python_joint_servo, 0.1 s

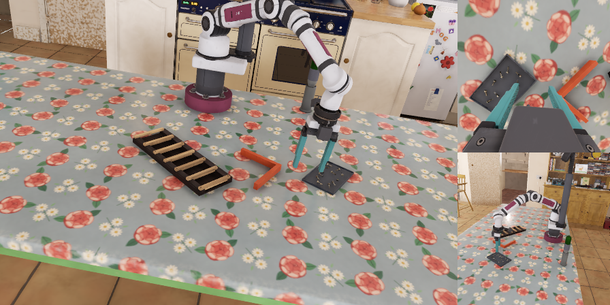R joints -44 61 61 -25 70 18, 394 349 48, 5 -8 -100, 17 -98 9, 63. Camera 1395 191 644, -86 -6 -51, -13 98 12
arm.servo_j([-0.766, 1.057, 1.066, -0.439, 1.224, 0.317])
arm.gripper.move(0.063)

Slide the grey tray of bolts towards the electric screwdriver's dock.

arm.servo_j([-0.808, 1.104, 0.974, -0.409, 1.273, 0.613])
